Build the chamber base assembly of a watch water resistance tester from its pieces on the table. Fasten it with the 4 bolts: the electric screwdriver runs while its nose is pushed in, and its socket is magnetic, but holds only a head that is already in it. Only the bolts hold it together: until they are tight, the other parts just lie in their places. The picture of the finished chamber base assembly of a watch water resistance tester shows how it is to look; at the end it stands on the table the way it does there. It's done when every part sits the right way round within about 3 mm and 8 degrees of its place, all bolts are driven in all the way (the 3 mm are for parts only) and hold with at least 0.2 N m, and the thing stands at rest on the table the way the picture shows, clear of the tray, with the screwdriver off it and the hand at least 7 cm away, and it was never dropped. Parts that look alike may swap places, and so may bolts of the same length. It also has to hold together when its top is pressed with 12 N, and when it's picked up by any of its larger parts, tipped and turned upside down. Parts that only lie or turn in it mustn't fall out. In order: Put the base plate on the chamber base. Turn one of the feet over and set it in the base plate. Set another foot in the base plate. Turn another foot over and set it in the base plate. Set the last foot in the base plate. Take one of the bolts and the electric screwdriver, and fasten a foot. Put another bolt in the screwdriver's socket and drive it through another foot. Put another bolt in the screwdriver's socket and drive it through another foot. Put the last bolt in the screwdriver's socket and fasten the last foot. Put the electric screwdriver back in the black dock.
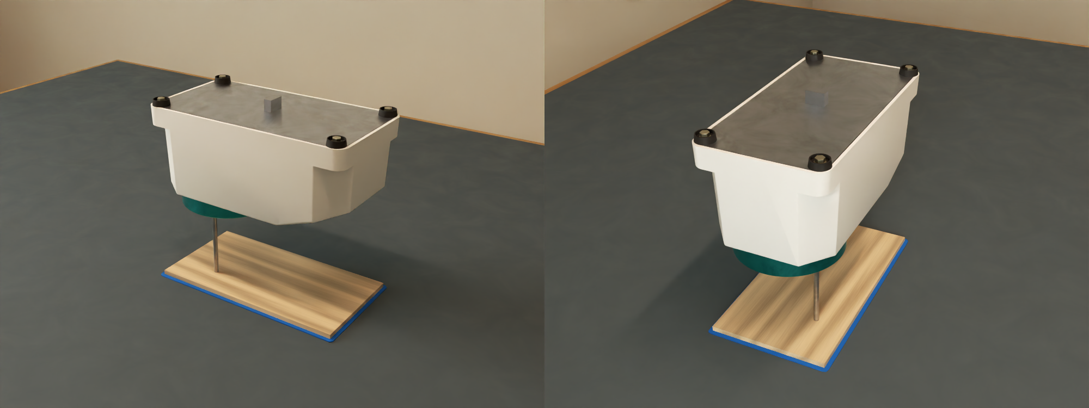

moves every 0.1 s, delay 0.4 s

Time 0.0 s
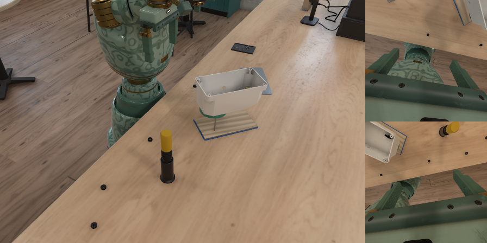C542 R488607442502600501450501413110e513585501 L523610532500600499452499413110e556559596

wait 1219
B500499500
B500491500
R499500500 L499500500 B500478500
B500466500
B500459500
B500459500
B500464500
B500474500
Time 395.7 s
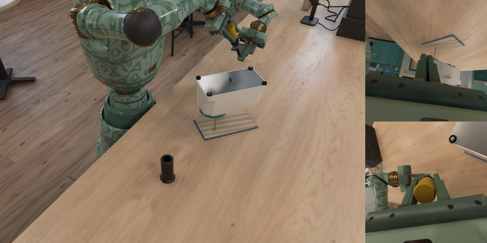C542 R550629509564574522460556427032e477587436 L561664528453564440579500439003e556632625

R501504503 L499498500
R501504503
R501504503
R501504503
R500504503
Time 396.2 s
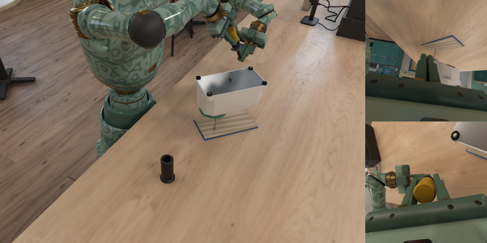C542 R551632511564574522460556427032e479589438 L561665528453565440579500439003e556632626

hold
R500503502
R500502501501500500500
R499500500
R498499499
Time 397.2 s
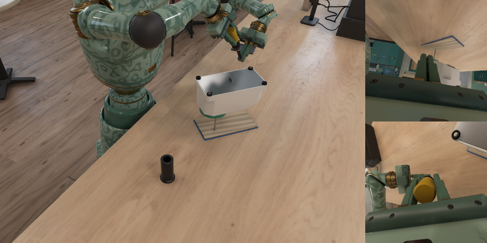C542 R552632512564574522460556427032e479590438 L561665529453565440579501439003e555632626

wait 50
R499498500
R497495498
R496492496
R496489495
R495488495
R495488495
R495490496 L499500500
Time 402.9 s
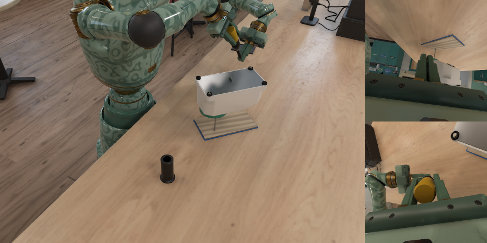C542 R551631511564574522460556427032e479589437 L561664528453564440579500439003e556632626

R495492497
R497494498
hold
hold
hold
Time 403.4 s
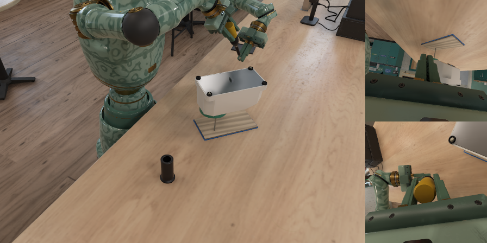C542 R549626508564574522460556428032e476586435 L561664528453564440579500439003e556632626

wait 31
R499501500
R500509502502500498500
R501516504504500497500
R503514504
R504509504
R503505505
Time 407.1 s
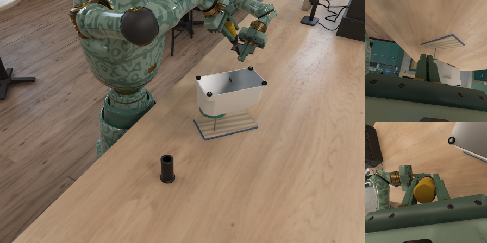C542 R548626508564574522460556428032e475586435 L561664528453564440579500439003e556632626

R502504504 L500499501
R501504502
R501505502
R501505503 L498497499
R501505503
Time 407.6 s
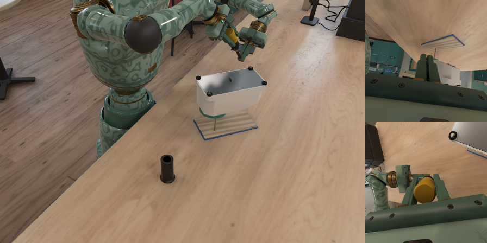C542 R550632510565572525462559429032e477591435 L561664528453564440579500439003e556632625

R501505503
R501505503
R501504503
R500503503
R499501502
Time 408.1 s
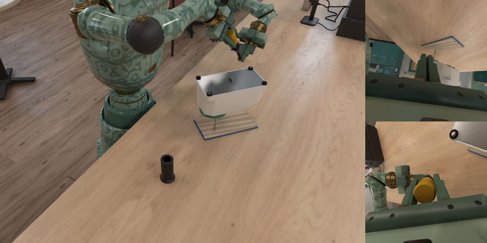C542 R551634511566571524462559429032e478592436 L561665529453565440579501439003e556632626

R498499500
hold
hold
hold
hold
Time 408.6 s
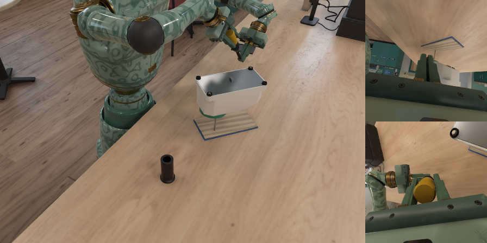C542 R551634511566571525462560429031e478592436 L561665529453565440579501439002e556632626

hold
hold
hold
hold
hold
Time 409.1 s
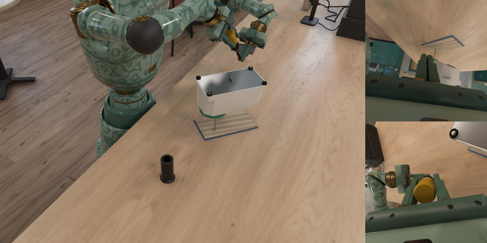C542 R551634511566571525462560429032e478592435 L561664529453565440579501439002e556632626

hold
hold
hold
hold
hold
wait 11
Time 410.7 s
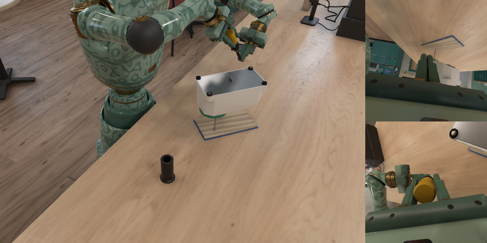C542 R551634511566571525462560429032e478592435 L561664529453565440579501439002e556632626

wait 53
L498498499499500500514
L498498499499500500509
hold
hold
L500499500500500500497
hold
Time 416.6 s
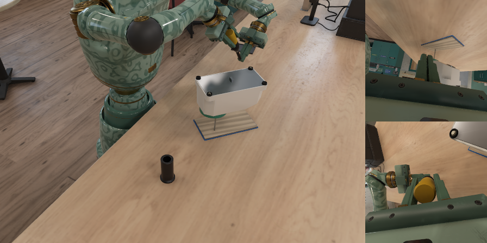C542 R551634511566571525462560429032e478592435 L561664529453565440579500439004e555632626

R499498500 L500499501
R496493497 L504500506
R492487492 L509502515499501498500
R485478482498500502500 L514510526499506491500
R480471476496501503500 L514514534498513484504
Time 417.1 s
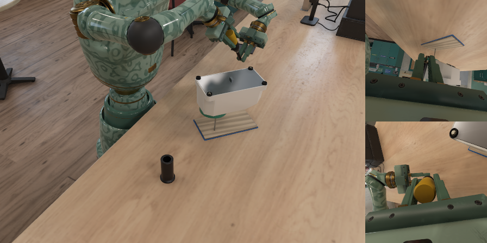C542 R551634511566571524461560430032e478592436 L561664528453564440579500439011e556632626

R476469471494503506500 L514518543498518478500
R474471469492505508500 L515519549498522475500
R473474470490505509500 L515519551499525475500
R474478470489505510500 L515519551501527475500
R475480471489506511500 L516518552502528475500
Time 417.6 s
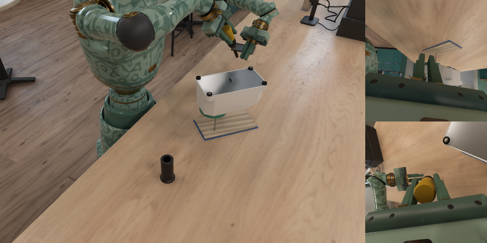C542 R545626504564574522460557428032e471587432 L566668538456569442572489432010e554631631

R476481472489506511500 L516518552502529477500
R476481474489506511500 L516516552503530479500
R476482475489506511500 L515513550504531480500
R477484475489505511500 L515512551505531481500
R479487477490505510500 L515511552507531483500
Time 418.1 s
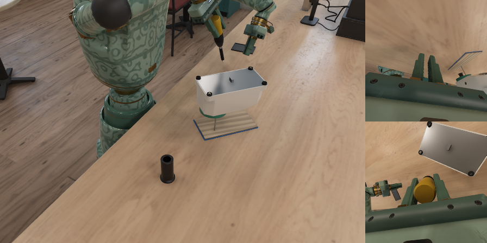C542 R532614488551586502445534424032e459572431 L575678565469586459523465409010e547627643

R485495483493504507500 L516511552508532484500
R491503490496503504500 L516511549508531486500
R496508495498501502500 L514510544508527489500
R499509499 L512509538508522492500
R499508500 L508509527506515494500
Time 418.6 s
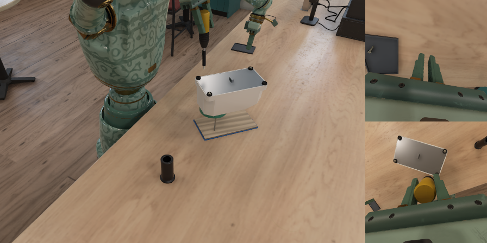C542 R521606475533593483434509425032e451561435 L583685591483596478463473411010e540622653

R499505500 L506509517504509496500
L503505508502505498500
R499499501
R499499501 L499500500500500500500
L499499500
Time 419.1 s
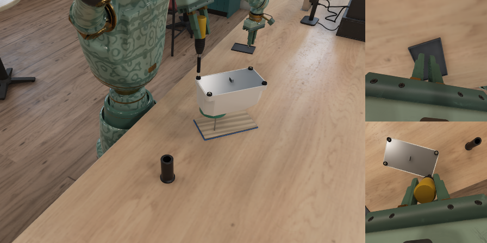C542 R518610472528593476432502427032e451561434 L591691615498600498420497440010e536617658

hold
hold
hold
hold
hold
hold
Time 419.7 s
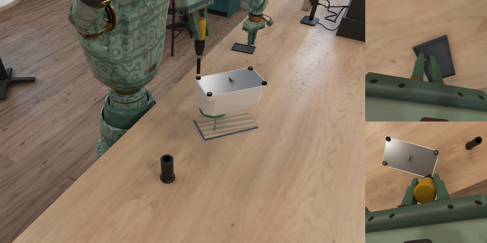C542 R518611472528593477432502427032e451561434 L592692617499600499418499443010e535617658

hold
hold
hold
hold
hold
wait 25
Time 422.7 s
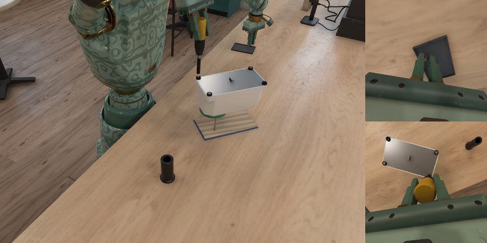C542 R518611472528593477432502427032e451561434 L592692617499600499418499443010e535617658

hold
hold
hold
hold
hold
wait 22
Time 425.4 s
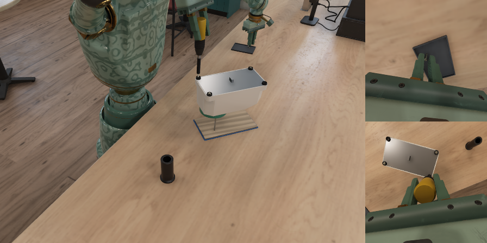C542 R518611472528593477432502427032e451561434 L592692617499600499418499443010e535617658

hold
hold
hold
hold
hold
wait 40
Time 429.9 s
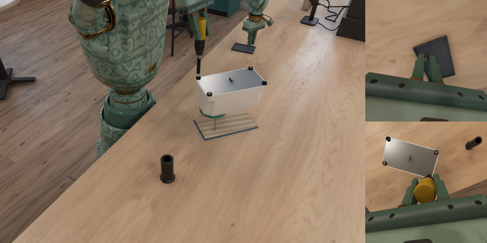C542 R518611472528593477432502427032e451561434 L592692617499600499418499443010e535617658

hold
hold
hold
hold
hold
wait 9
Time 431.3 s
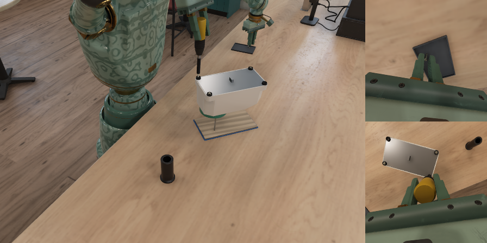C542 R518611472528593477432502427032e451561434 L592692617499600499418499443010e535617658

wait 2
R499499500
R500500500
R500501500
L500500500
R499500500
R499500500
hold
R500500501
R500501501
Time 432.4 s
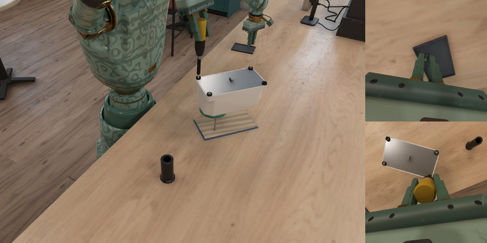C542 R518611471527593477432502427032e451562434 L592692617499600499418499443010e535617658

R500501500
R500501500
R499502500
R499501501
hold
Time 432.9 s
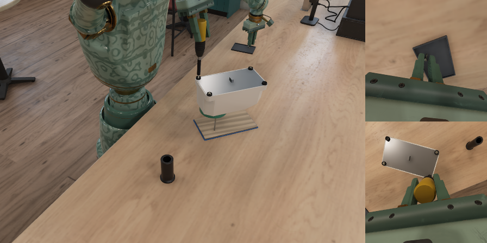C542 R518612472528593476432502427032e452562434 L592692617499600499418499443010e535617658

hold
hold
hold
hold
hold
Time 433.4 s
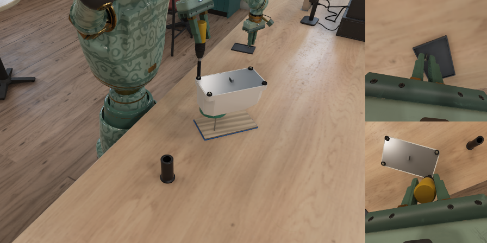C542 R518613472528593476432502427032e452563434 L592692617499600499418499443010e535617658

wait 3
R499500500
R499502499 L500501499
R499503499 L500503499
R500503500 L499503499
R500504500 L499504499
R500504500 L500504499
R500504500 L501504499499499500500
L500504499
L500504500
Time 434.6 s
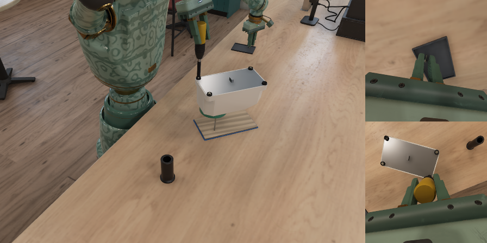C542 R518614471528593476432502427032e452563433 L592694617499600499418499443010e536618658

R499503500 L500504500
L500504500
L500503500
R500503500 L500503499
L499502499
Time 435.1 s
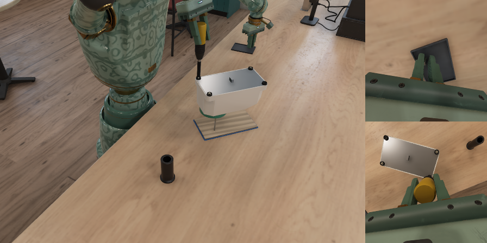C542 R518614471527593476432501427032e452563433 L592696616499600498418498443010e536619657

L499501500
R500504500 L500502500
hold
R501503500 L500502500500500500490
hold
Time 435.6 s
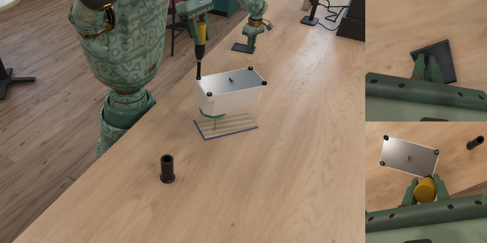C542 R518615472528593476432502427032e452563433 L592698616499600498418498443011e536620657

hold
R500503500
hold
R500503499
hold
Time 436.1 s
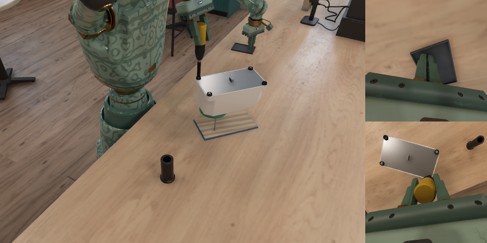C542 R518615472527593476432501427032e453563433 L592698616500600499418499443003e536620657

R500503500
hold
hold
hold
hold
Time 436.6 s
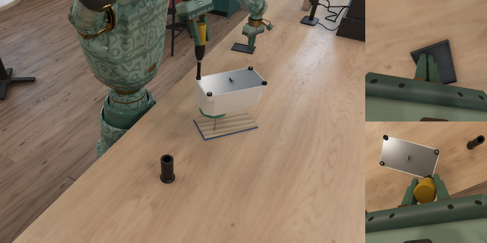C542 R518615471528593477432502427032e452563433 L592698616500600499418499443003e536620657

hold
hold
hold
R500503500
hold
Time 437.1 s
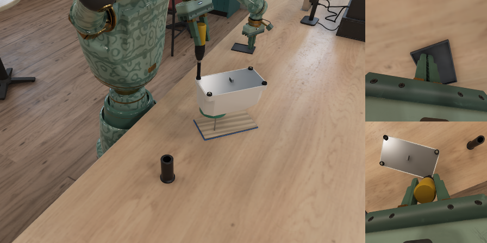C542 R518615471528593476432502427032e453563433 L592698616500600499418499443003e536620657

hold
R500503500
hold
R501503500
hold
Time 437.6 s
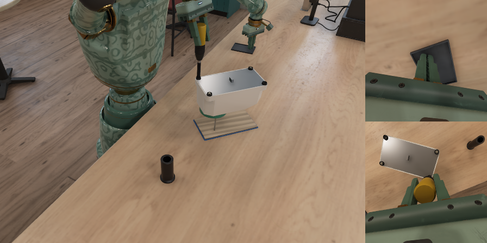C542 R518615471528593476432502427032e453563433 L592698616500600499418499443003e536620657

hold
R500503500
hold
R500503500
R500503500500501500500
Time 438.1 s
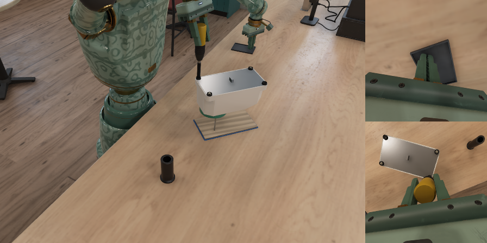C542 R518615471527593476432501427032e453563433 L592698616500600499418499443003e536620657

hold
hold
hold
hold
hold
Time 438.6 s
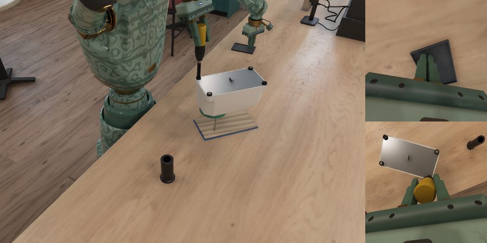C542 R518616471527593476432502427032e453564433 L592698616500600499418499443003e536620657

hold
hold
hold
hold
hold
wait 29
